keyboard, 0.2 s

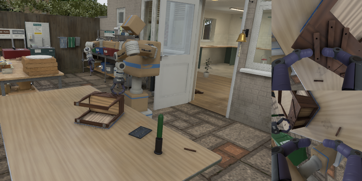R -391 372 1917, 31 71 -63, -31 71 63, 23, tips 0 -20 130, 0 20 131. L -127 491 1570, -8 100 -4, -90 -9 -42, 17, tips 0 18 130, 0 -15 130. Base. Camera 654, 1 28 96, 100 -4 0

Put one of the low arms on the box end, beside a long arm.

L> r18 z4 thumb 0 1 0 index 0 -3 1
